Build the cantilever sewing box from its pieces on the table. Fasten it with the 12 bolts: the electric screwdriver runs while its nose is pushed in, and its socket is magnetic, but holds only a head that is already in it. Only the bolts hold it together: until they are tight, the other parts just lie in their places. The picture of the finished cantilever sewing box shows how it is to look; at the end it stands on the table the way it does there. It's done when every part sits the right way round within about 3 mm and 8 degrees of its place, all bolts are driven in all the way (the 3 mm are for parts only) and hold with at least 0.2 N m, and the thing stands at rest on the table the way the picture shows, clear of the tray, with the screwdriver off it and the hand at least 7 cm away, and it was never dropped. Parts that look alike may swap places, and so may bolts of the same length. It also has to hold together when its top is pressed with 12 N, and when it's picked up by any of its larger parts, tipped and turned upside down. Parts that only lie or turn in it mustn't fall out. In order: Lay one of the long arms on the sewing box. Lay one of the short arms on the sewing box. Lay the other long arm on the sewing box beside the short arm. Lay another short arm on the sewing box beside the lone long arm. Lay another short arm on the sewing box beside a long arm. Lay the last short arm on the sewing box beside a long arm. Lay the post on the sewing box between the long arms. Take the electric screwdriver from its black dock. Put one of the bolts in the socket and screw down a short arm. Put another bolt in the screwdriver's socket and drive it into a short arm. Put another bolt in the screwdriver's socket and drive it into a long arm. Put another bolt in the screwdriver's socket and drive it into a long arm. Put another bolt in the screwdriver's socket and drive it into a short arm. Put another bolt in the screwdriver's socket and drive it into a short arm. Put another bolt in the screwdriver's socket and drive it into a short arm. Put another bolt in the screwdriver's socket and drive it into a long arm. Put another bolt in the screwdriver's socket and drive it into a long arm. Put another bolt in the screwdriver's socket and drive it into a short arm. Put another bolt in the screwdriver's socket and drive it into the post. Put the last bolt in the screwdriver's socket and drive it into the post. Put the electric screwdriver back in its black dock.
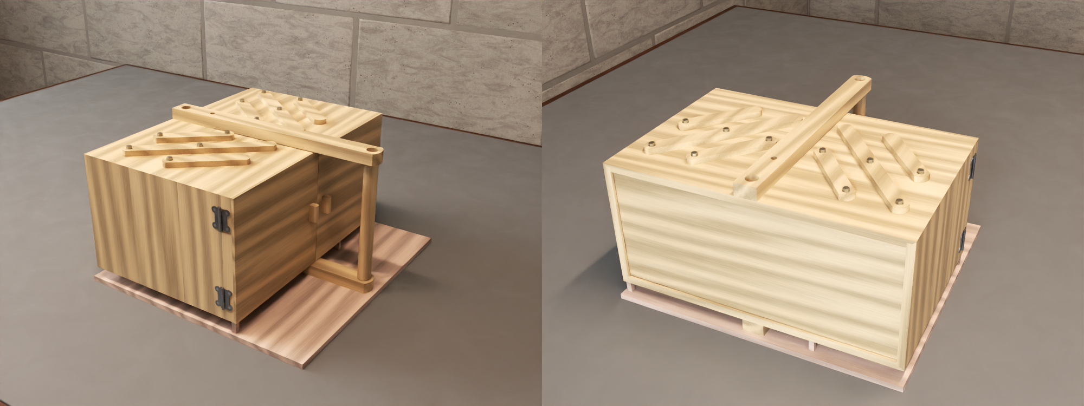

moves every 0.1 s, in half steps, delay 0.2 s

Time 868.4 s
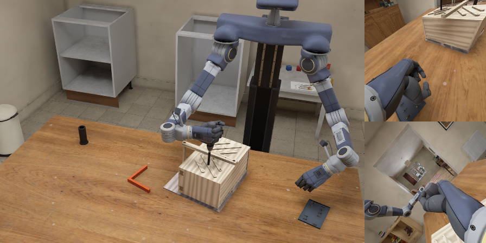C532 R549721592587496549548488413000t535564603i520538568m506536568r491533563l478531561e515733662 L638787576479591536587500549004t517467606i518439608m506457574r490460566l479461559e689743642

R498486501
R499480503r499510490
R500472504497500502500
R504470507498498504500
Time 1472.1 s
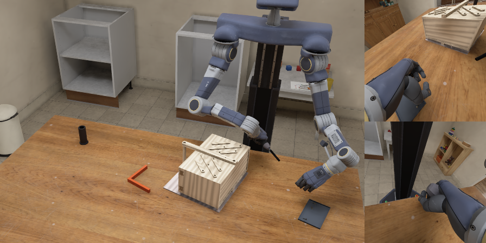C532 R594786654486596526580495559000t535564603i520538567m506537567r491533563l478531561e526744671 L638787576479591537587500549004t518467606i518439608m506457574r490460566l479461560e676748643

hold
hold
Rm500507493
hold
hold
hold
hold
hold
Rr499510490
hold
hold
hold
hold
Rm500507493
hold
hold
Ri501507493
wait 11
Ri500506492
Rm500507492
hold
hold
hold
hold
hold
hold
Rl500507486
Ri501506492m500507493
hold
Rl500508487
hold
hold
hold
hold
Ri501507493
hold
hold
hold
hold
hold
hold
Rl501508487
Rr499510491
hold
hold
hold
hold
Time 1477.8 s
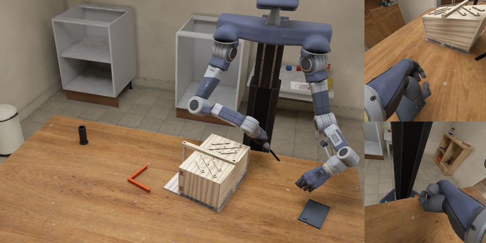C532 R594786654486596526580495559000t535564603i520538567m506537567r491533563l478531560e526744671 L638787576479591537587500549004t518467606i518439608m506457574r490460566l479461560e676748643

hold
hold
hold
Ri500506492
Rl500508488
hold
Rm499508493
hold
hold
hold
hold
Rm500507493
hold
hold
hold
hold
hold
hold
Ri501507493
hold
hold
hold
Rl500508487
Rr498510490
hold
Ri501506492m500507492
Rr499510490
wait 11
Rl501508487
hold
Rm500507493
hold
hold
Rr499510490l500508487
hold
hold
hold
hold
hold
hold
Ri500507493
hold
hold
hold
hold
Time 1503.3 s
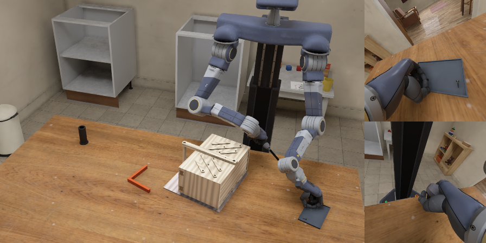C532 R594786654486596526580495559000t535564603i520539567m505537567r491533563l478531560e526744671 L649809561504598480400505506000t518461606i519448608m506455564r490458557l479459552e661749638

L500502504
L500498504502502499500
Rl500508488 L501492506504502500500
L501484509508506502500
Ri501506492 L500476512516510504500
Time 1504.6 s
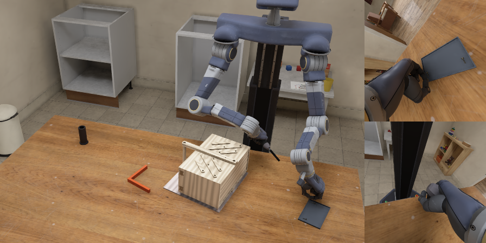C532 R594786654486596526580495559000t535564603i520539567m505537567r491533563l478531561e526744671 L647800573486595529409476535000t518461606i519448608m506455564r490458557l479459552e666748637

L487480526528536532500
Rl501508487 L485480525525538534500
R501496502 L484482523520538535500
R500492500 L484482521517538537500
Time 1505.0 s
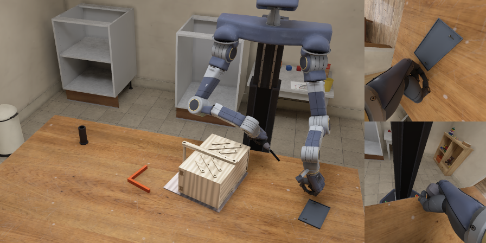C532 R594786654486596526580495559000t535564603i520539567m505537567r490533563l478531561e526744671 L644796579478582553427450547000t518461606i519449608m506455564r490458557l479459552e668747636

R501484497l500508487 L485482518515538538500
R501470495r499510490 L487482517511538540500
R504458486498500501500m500507492 L487482514505538541500
R508450474 L488484511501538541500
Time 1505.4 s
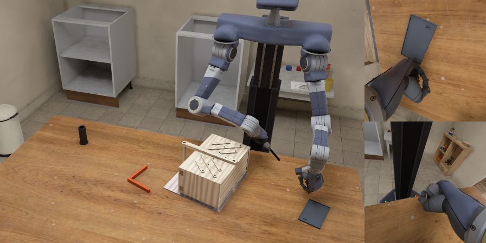C532 R595784653487596526580495559000t535564603i520539567m505537567r490533563l478531561e526744670 L640791584475565572465425556000t518461606i519449608m506455564r490458557l479459552e670746636

R516452468 L489488509497538543500
R521470460 L491490505495538542500
R523496456 L493492504490536543500e513498502
R526526457 L492494502486534543500
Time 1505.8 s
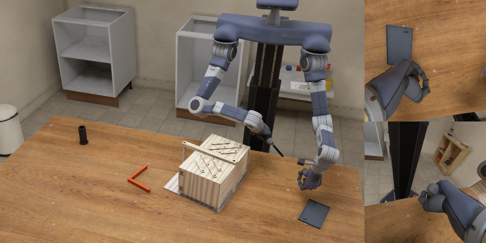C532 R597774647486596526580496559000t535564603i520538567m506537567r491533563l478531561e528739660 L638788587478557579508420560000t518461606i519449608m506455564r490458557l479459552e671746636

R526548462 L494496501483534542500
R523560468 L496500498478532543500
R520560470496502498500 L497504495474532543500
R519552473 L498506492470530540500
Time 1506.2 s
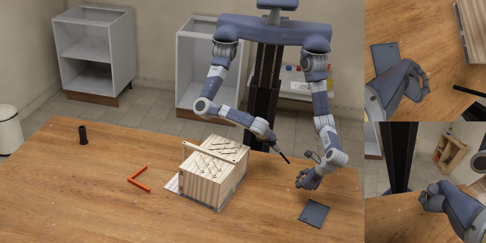C532 R602780638485595526580496559000t535564603i520538567m506537567r491533563l478531561e533737654 L636787586481559579544434560000t518461606i519449608m506455564r490458557l479459552e673746637

R517538474 L498508489468528540500
R515522478m500507493 L502510487467526538500
R511510482 L502512487466522533500
R506502487 L501510490470516529500
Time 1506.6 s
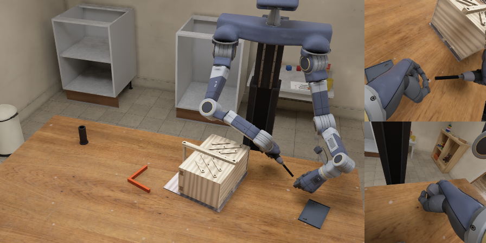C532 R607792631486596526581496559000t535564603i520538567m506537567r491533563l478531561e541736649 L636790583477570568577471557000t518461606i519449608m506455564r490458557l479459552e674747638

R503498494r499510490 L500508496477512520500
L497504499486508512500
L497502502492504507500
L498498504
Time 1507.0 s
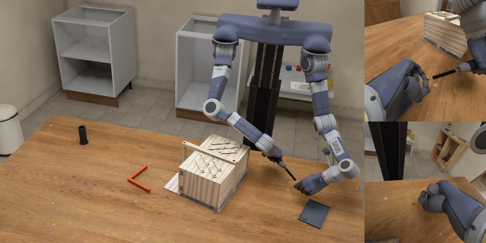C532 R609793628486596526581496559000t535564603i520538567m506537567r491533563l478531561e543735648 L636792580471577557586496550000t518461606i519449608m506455564r490458557l479459552e674747638

L499498505
L499498505
L497498506
hold
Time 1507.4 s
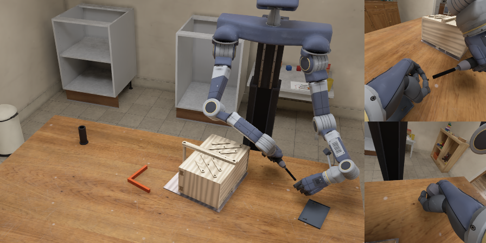C532 R609793628486596526581496559000t535564603i520538567m506537567r491533563l478531561e543735648 L636793580469578555587500549000t518461606i519449608m506455564r490458557l479459552e674747639

hold
hold
hold
Rm499507493
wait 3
Lt500496498
hold
hold
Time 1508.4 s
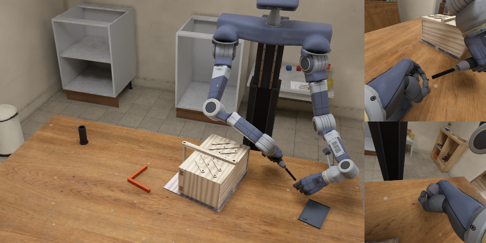C532 R609793628486596526581496559000t535564603i520538567m505537567r491533563l478531561e543735648 L636793581469578555587500549000t518461606i519449608m506455564r490458557l479459552e673747639

Rm500507493
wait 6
Rl500508486
hold
Li501503498
hold
hold
hold
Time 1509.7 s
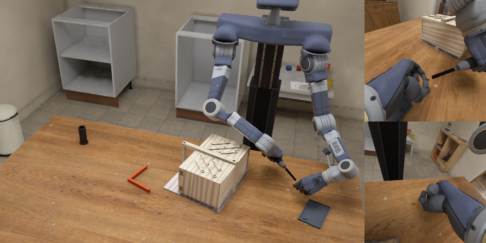C532 R609793628486596526581496559000t535564603i520538567m505537567r491533563l478531560e543735648 L636793581469578555587500549000t518461606i519449608m506455564r490458557l479459552e673747639

Rm500507492
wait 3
Rl500508487
Ri501507493
Rm500507493 L498496504501504497500
L496494505503512494500
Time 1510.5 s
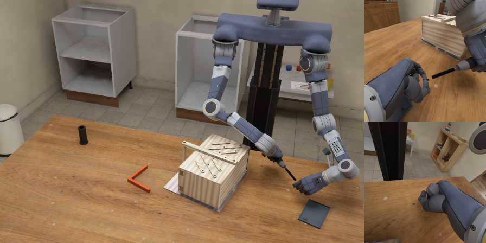C532 R609793628486596526581496559000t535564603i520538567m505537567r491533563l478531560e543735648 L636793581469578555587500549000t518461606i520448608m506455564r490458557l479459552e673747639

L496490505507518492500
L494490506509524488500
L492492507509522488500
Rr499510491 L493496508505514493500
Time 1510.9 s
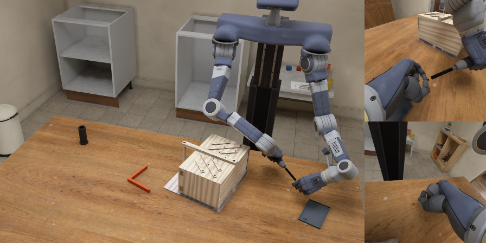C532 R609793628486596526581496559000t535564603i520539567m506537567r491533563l478531560e543735648 L635791581479577560592494540000t518461606i520448608m506455564r490458557l479459552e674744633

L496498509
L497496506
L497496506500500500500
Rl501508487 L496498505
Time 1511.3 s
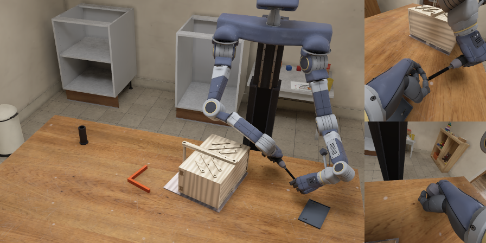C532 R609793628486596526581496559000t535564603i520539567m506537567r491533563l478531560e543735648 L635791583489576565594488531000t518461606i520448608m506455564r490458557l479459552e673743631

L495500503
L496500505499500498500
L498500504496498498500
L499498505493496495500
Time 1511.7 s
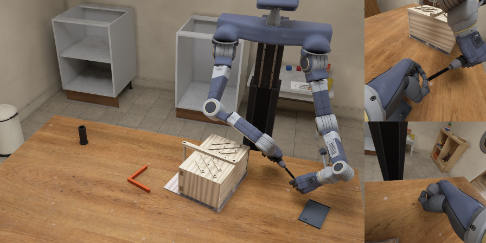C532 R609793628487596525581496559000t535564603i520539567m506537567r491533563l478531560e543735648 L634791583489575565594488531000t518461606i520448608m506455564r490458557l479459552e673743631

L500496504488494491500
Ri500506492l500508487 L500496504487494489500
Rr499510490 L499496503488494491500
L499496503488494491500
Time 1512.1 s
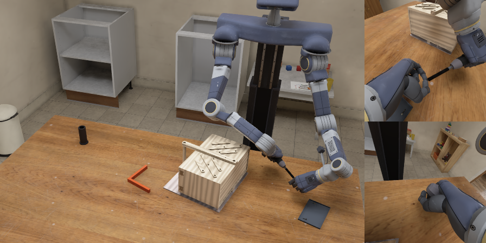C532 R609793628486596525581496559000t535564603i520539567m506537567r491533563l478531560e543735648 L634791583490579560593486534000t518461606i520448608m506455564r490458557l479459552e673745635

L500498504488494491500
L500498504490494494500
L499496503492496498500t501496498
hold
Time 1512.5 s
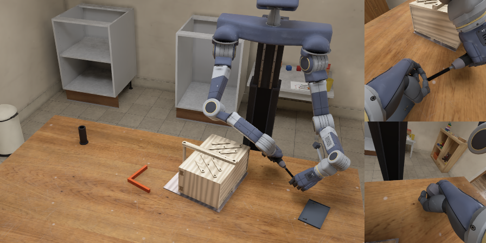C532 R609793628486596526581496559000t535564603i520538567m506537567r491533563l478531560e543735648 L634791583494586551590483541000t518461606i520448608m506455564r490458557l479459552e672748641

L499498503501500497500e507496496
L498498501504502491500
L498498501506502490500
L498498501503502494500
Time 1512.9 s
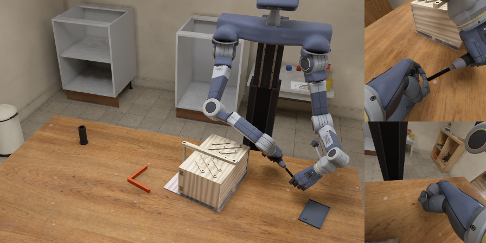C532 R609793628486596525581496559000t535564603i520538567m506537567r491533563l478531560e543735648 L635791583495587550589481542000t518461606i520448608m506455564r490458557l479459552e673748641

L500500500
L503500498498500504500
L505500497497498506500i500503499
L503500498496498505500
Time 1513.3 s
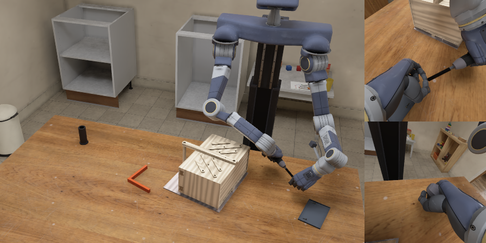C532 R609793628486596525581496559000t535564603i520538567m506537567r491533563l478531560e543735648 L635791583499586551589477540000t519461606i520448608m506455564r490458557l479459552e673748640

Ri501507493 L501498497
L499498498499500503500
hold
hold
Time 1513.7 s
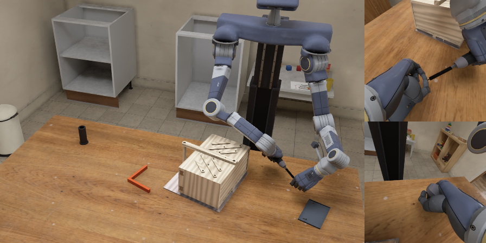C532 R609793628486596526581496559000t535564603i520539567m506537567r491533563l478531560e543735648 L635791582496587550589481542000t519461606i519448608m506455564r490458557l479459552e673748640

Rr498510490
Ri501506492
hold
L499498503
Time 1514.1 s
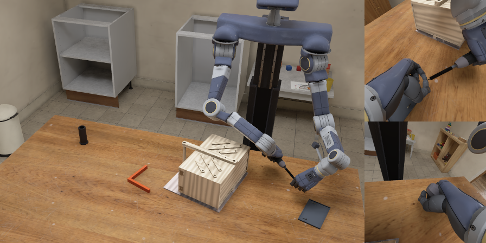C532 R609793628486596526581496559000t535564603i520539567m506537567r491533563l478531560e543735648 L635791582495587550589481542000t519461606i519448608m506455564r490458557l479459552e673748640

hold
hold
hold
hold
Rr499510490
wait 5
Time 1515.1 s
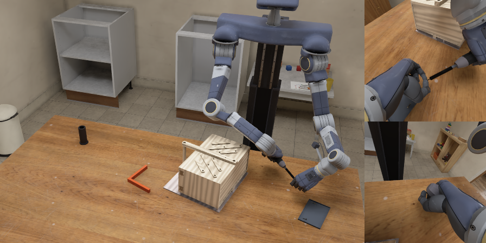C532 R609793628486596526581496559000t535564603i520538567m505537567r491533563l478531560e543735648 L635791582495587550589481541000t519461606i519448608m506455564r490458557l479459552e673748640

hold
hold
Rm499508493
hold
hold
hold
Ri500507493
hold
Rr499510491
Rm500507493
hold
hold
hold
hold
Ri501506492r499510490
hold
hold
hold
Rl500508488
Rm500507492
hold
hold
hold
hold
hold
hold
Rl500508487
hold
hold
hold
hold
hold
hold
Rm501507493
hold
hold
Rm500507493
hold
Rl501508487
hold
Rm499507493
hold
hold
hold
Rl500508487
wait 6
Rm500507492 Lt500496497
hold
hold
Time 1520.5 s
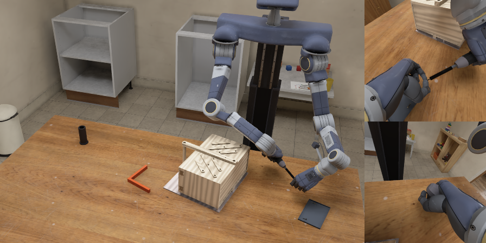C532 R609793628486596525581496559000t535564603i520539567m505537567r491533563l478531561e543735648 L635791582495587550589481541000t519461606i519448608m506455564r490458557l479459552e673748640

hold
Lt500498499i501505497
hold
hold
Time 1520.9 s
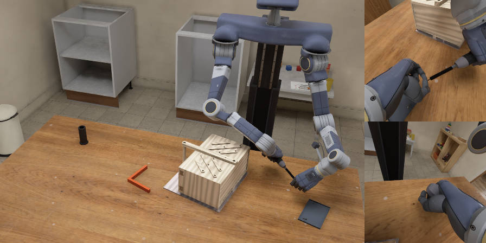C532 R609793628486596526581496559000t535564603i520539567m505537567r491533563l478531561e543735648 L635791582495587550589481541000t518459605i519449608m506455564r490458557l479459552e673748640

Lt500497499
hold
hold
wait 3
Rm500507493
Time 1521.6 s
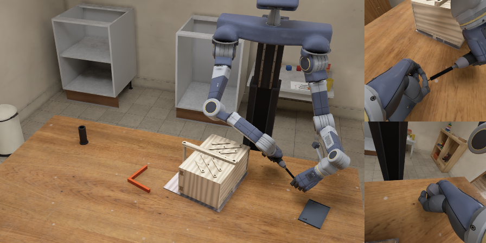C532 R609793628486596525581496559000t535564603i520538567m505537567r491533563l478531561e543735648 L635791582495587550589481541000t518460605i520450608m506455564r490458557l479459552e673748640

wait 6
Rl500507487
hold
hold
Rl499510486
hold
hold
Rr498510489
hold
hold
hold
Rr499510490
